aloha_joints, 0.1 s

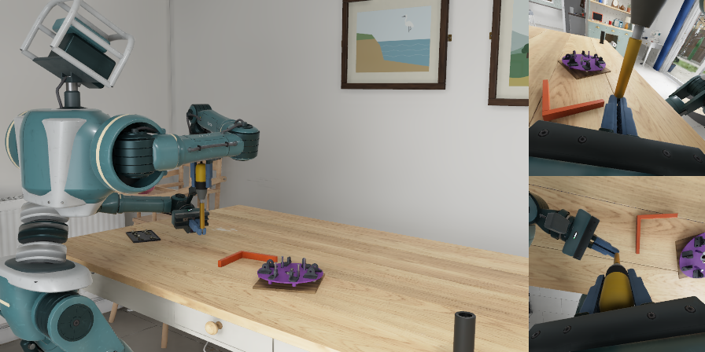R joints 91 9 -79 83 -90 101 50, 460 18 245, 0 0 -100, 41 -91 0, 36. L joints 43 23 -48 62 122 -83 86, 464 28 96, -34 -92 -22, -94 35 0, 3. Torso joints 370. Base. Camera -783 -1405 543, 72 68 -14, 68 -73 0
[0.759, 0.396, -0.843, 1.089, 2.138, -1.456, 1.503, 0.03, 1.591, 0.159, -1.379, 1.447, -1.575, 1.770, 0.868, 0.32, 0.370, 0.000, 0.000, 0.000]

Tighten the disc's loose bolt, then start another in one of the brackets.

[0.757, 0.397, -0.841, 1.093, 2.142, -1.455, 1.503, 0.00, 1.586, 0.163, -1.380, 1.455, -1.581, 1.760, 0.871, 0.00, 0.370, 0.000, 0.000, 0.000]
